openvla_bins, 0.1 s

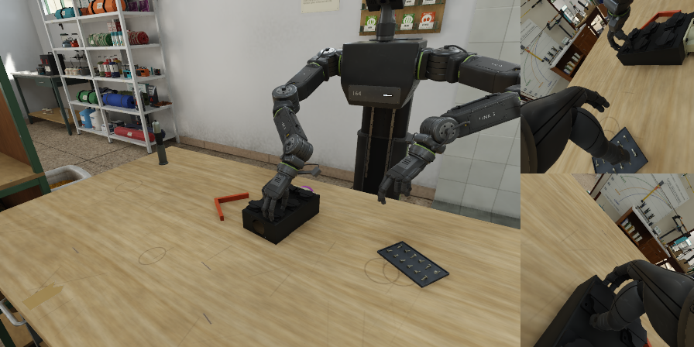R 48 117 919, -4 89 45, -68 30 -66, 44, tips 12 9 104, 20 67 105, 5 66 105, -9 36 47, -18 35 43. L 367 61 839, 5 91 42, 94 -18 29, 71, tips 13 2 104, 20 -81 105, 6 -81 106, -8 -34 55, -18 -33 50. Base. Camera 577, -5 -91 -42

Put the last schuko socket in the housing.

128 128 128 128 128 128 151 128 127 128 128 130 128 128 130 128 128 128 128 128 128 128 128 128 128 128 128 128 226 128 128 128 128 128 128 128 128 128 128 128 128 128 128 128 128 128 128
